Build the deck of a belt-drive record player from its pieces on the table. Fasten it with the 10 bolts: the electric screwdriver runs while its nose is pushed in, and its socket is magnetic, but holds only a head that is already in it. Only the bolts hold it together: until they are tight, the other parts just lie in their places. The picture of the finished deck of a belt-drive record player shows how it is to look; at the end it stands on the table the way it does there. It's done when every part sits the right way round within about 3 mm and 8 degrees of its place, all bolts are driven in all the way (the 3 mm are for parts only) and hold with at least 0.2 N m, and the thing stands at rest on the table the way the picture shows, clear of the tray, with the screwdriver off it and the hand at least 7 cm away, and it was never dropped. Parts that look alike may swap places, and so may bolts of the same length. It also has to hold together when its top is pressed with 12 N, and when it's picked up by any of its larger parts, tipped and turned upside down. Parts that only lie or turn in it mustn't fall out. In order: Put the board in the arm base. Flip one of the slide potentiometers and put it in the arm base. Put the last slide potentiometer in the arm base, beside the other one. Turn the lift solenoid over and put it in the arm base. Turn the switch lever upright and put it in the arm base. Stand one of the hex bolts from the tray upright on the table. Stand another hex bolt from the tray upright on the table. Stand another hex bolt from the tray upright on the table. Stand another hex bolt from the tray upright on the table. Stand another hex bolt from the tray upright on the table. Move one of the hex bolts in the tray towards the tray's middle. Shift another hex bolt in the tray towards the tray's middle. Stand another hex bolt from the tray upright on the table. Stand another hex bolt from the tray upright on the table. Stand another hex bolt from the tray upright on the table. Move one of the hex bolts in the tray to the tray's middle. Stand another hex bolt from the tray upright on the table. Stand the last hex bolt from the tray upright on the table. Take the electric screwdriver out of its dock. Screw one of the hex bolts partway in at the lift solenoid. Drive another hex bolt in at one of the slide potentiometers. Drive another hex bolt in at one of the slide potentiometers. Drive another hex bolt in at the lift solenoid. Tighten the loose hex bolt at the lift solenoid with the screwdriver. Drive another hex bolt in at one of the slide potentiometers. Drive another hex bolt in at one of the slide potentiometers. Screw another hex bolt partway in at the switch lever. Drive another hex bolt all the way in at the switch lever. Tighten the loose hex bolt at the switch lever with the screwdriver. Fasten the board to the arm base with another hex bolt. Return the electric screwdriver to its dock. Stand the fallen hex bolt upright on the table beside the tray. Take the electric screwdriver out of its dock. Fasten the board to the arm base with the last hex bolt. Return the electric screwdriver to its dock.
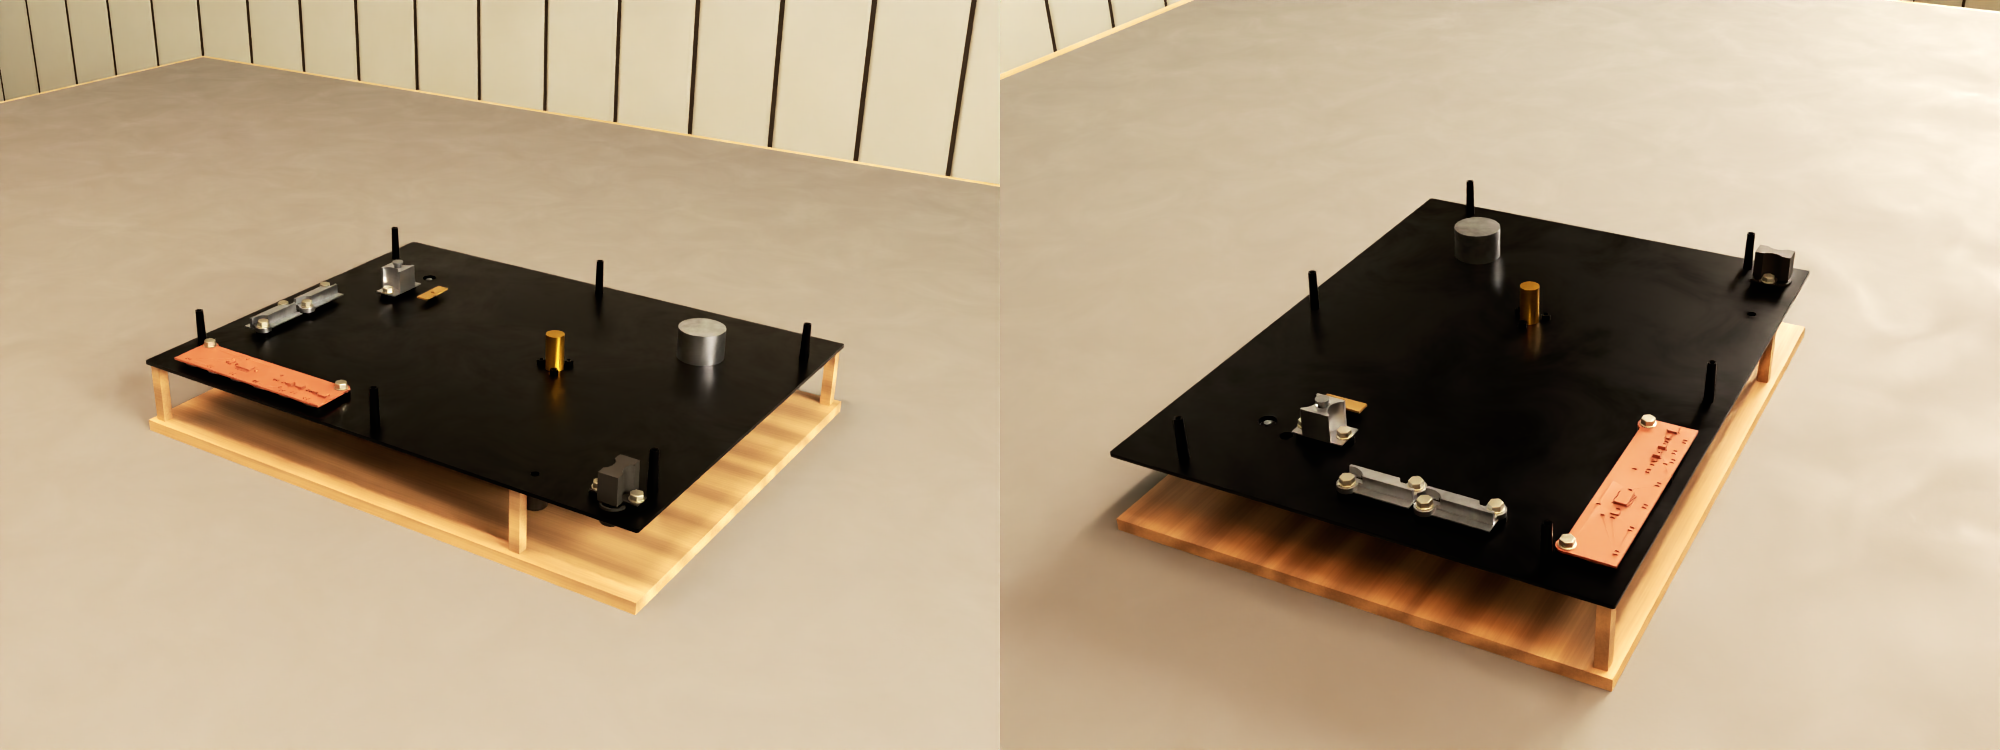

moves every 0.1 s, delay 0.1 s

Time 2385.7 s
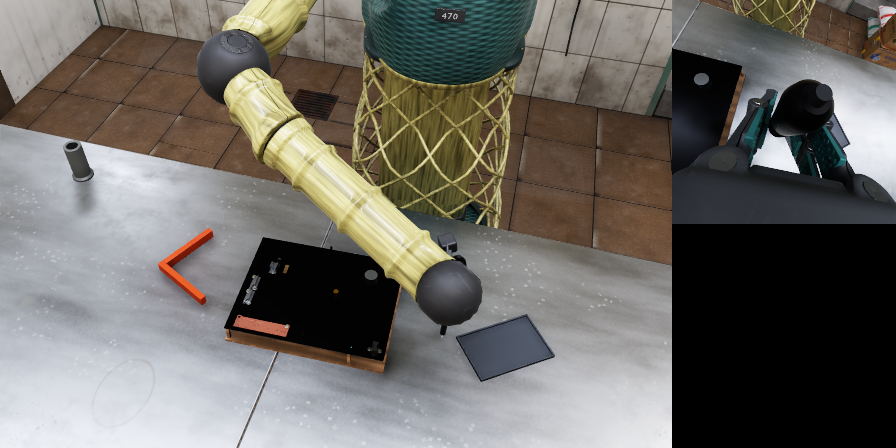C546 R551712418519576562596500471029e463637469

R501500500500491500500
R500500501499492500500
R500500501499493500500
R500501500500494500500
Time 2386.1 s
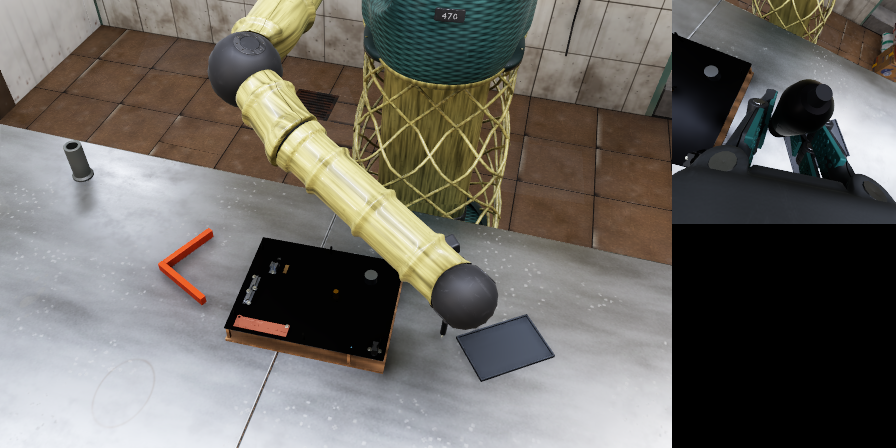C546 R551712418510576564599500484029e468637468

R500501500500496500500
R500501500500498500500
hold
hold
